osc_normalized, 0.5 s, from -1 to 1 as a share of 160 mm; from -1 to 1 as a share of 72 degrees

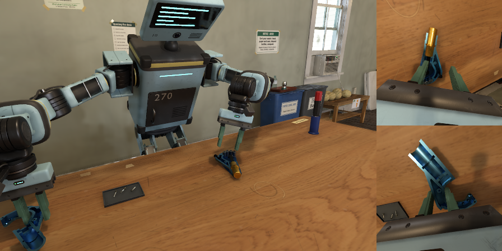R 568 -571 804, 0 4 -100, -8 -100 -4, 27. L 557 6 848, 0 -29 -96, -50 -83 25, 52. Base. Camera 1115 -438 1143, -85 44 -29, 47 88 -5

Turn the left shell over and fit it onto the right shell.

[-0.123, 0.569, 0.323, 0.228, -0.002, 0.015, 1.00, -0.062, -0.161, 0.239, -0.448, -0.004, 0.002, 0.05, 0.000, 0.000, 0.000]
